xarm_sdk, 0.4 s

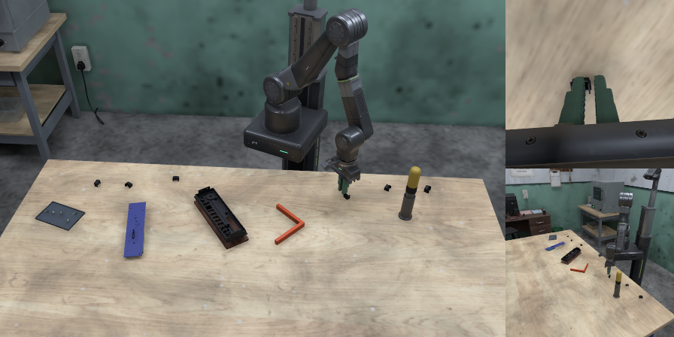R 261 339 41, 0 0 -100, -51 -86 0, 10. Base. Camera 1696 740 1344, -68 -37 -64, -46 89 -2
arm.set_servo_cartesian([261.3, 339.0, 40.8, 179.7, 0.2, -30.3])
arm.set_gripper_position(75)
base.move(0.0, 0.0, 0.0)

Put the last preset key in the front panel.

arm.set_servo_cartesian([255.7, 344.2, 36.5, 179.8, -0.3, -29.9])
arm.set_gripper_position(76)
